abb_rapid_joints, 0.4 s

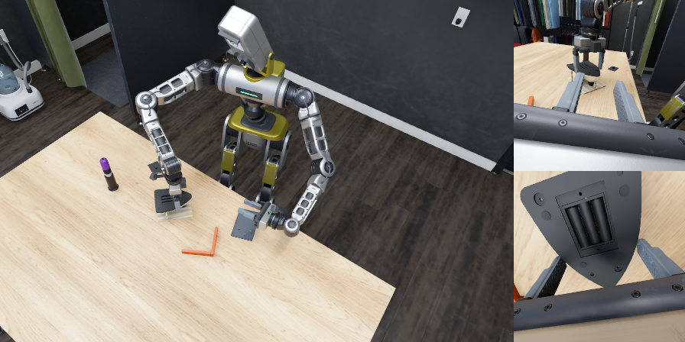R joints 84 34 -107 84 86 -69 111, 486 -174 841, 0 -1 -100, -86 -52 0, 103. L joints 42 34 -46 57 143 -85 71, 485 133 938, -10 -99 0, -98 10 -14, 44. Torso joints 435. Base. Camera 1326 433 2222, -62 -19 -76, -35 94 5
T_ROB_R: MoveAbsJ [83.6,33.8,-107.2,84.4,86.0,-69.4,111.1], vmax, fine, tool0;
T_ROB_R: g_MoveTo 103.0;
T_ROB_L: MoveAbsJ [41.6,34.4,-45.7,57.1,142.9,-85.0,70.5], vmax, fine, tool0;
T_ROB_L: g_MoveTo 43.9;
Set_torso [434.8];
Set_base [0.0,0.0,0.0];

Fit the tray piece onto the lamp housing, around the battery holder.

T_ROB_R: MoveAbsJ [83.5,33.8,-107.2,84.3,86.0,-69.4,111.1], vmax, fine, tool0;
T_ROB_R: g_MoveTo 110.0;
T_ROB_L: MoveAbsJ [41.6,34.4,-45.7,57.2,142.9,-85.0,70.5], vmax, fine, tool0;
Set_base [-0.1,-0.1,0.0];
